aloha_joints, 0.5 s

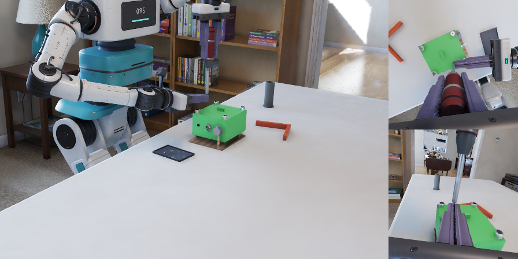R joints 42 57 -73 112 -23 18 -104, 432 -19 147, 29 94 -16, 96 -29 0, 1. L joints 118 8 -98 81 -62 91 -126, 439 -10 297, -1 0 -100, -30 -96 0, 34. Torso joints 335. Camera 1226 -1449 615, -47 81 -34, 86 51 3
[2.055, 0.145, -1.711, 1.411, -1.085, 1.593, -2.203, 0.26, 0.730, 0.995, -1.277, 1.956, -0.399, 0.321, -1.808, 0.01, 0.335]

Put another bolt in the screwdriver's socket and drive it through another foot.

[2.056, 0.147, -1.708, 1.409, -1.087, 1.591, -2.205, 0.00, 0.718, 0.993, -1.262, 1.955, -0.392, 0.327, -1.818, 0.00, 0.335]
